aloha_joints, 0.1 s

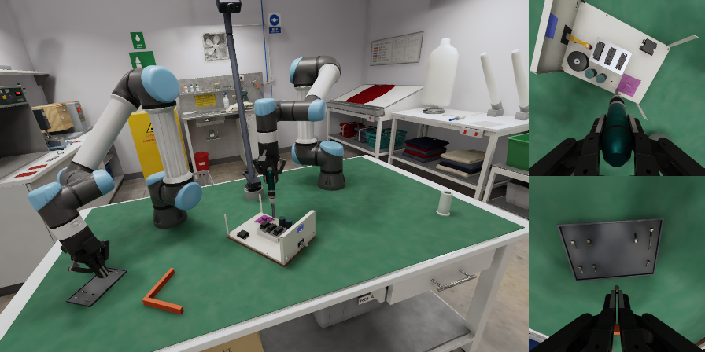R joints -53 1 132 126 79 -108, 422 -600 833, 8 22 -97, -81 58 7, 2. L joints 44 -3 113 110 90 11, 290 11 974, 0 0 -100, -55 -84 0, 30. Camera 1167 -251 1360, -89 24 -38, 29 95 -8
[0.768, -0.045, 1.966, 1.924, 1.568, 0.189, 0.35, -0.925, 0.018, 2.309, 2.199, 1.377, -1.881, 0.02]

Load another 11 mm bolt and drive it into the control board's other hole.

[0.769, -0.044, 1.973, 1.936, 1.570, 0.190, 0.23, -0.918, 0.002, 2.284, 2.094, 1.355, -1.736, 0.00]
